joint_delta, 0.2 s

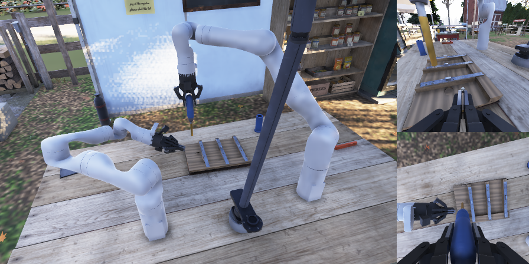R joints 38 42 -21 46 14 95 -65, 464 89 1078, -1 -1 -100, -22 -98 1, 32. L joints -50 94 -76 97 22 59 93, 430 160 849, -32 -88 -36, -94 34 1, 2. Camera -545 268 1596, 81 -17 -56, -24 -97 -5

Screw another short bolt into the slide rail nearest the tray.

R552515499447506537495490 L500500500500500500500498
